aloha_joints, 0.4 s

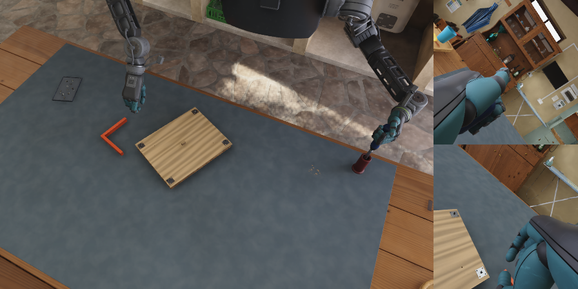R joints 3 111 -48 136 11 -29 94, 350 -398 200, 0 1 -100, 100 0 0, 7, tips 17 31 106, 18 63 107, 6 43 74, -10 40 66. L joints -43 13 45 112 128 -67 -4, 288 401 281, 34 -94 0, -94 -34 0, 0, tips 54 -100 78, 22 -48 81, 5 -48 82, -12 -46 81. Torso joints 447. Base. Camera 1037 94 1172, -52 -15 -84, -27 96 0
[-0.748, 0.219, 0.783, 1.962, 2.237, -1.165, -0.076, 0.00, 0.054, -0.100, 0.078, 0.022, -0.048, 0.081, 0.005, -0.048, 0.082, -0.012, -0.046, 0.081, 0.051, 1.932, -0.843, 2.376, 0.195, -0.514, 1.640, 0.07, 0.017, 0.031, 0.106, 0.018, 0.063, 0.107, 0.006, 0.043, 0.074, -0.010, 0.040, 0.066, 0.447, 0.000, 0.000, 0.000]

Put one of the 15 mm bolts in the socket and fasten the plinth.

[-0.801, 0.252, 0.857, 2.086, 2.269, -1.117, 0.039, 0.00, 0.054, -0.100, 0.078, 0.022, -0.047, 0.078, 0.005, -0.047, 0.078, -0.012, -0.046, 0.078, 0.052, 1.932, -0.843, 2.377, 0.194, -0.516, 1.640, 0.08, 0.017, 0.030, 0.106, 0.018, 0.064, 0.107, 0.006, 0.043, 0.074, -0.010, 0.040, 0.066, 0.446, 0.000, 0.000, 0.000]
